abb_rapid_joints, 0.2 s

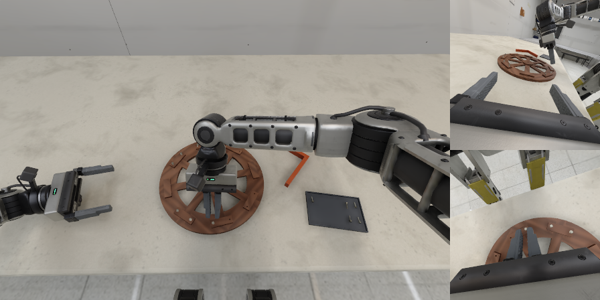R joints 64 7 -95 81 95 -86 -103, 291 30 60, -51 1 -86, 6 100 -2, 11. L joints 13 63 -53 65 -9 76 -134, 355 309 65, 27 -96 -11, -96 -27 0, 109. Torso joints 443. Base. Head 0 53. Camera 114 0 548, 60 0 -80, 0 -100 0
T_ROB_R: MoveAbsJ [63.8,7.4,-94.6,81.1,94.8,-86.5,-103.3], vmax, fine, tool0;
T_ROB_R: g_MoveTo 10.9;
T_ROB_L: MoveAbsJ [12.9,62.5,-53.3,65.4,-9.2,76.1,-133.8], vmax, fine, tool0;
T_ROB_L: g_MoveTo 108.9;
Set_torso [443.4];
Set_base [0.0,0.0,0.0];
Set_head [0.1,53.0];

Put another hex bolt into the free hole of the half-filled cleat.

T_ROB_R: MoveAbsJ [64.0,7.7,-94.6,81.7,94.7,-86.5,-102.9], vmax, fine, tool0;
Set_base [-0.1,0.0,0.0];
Set_head [0.0,53.0];
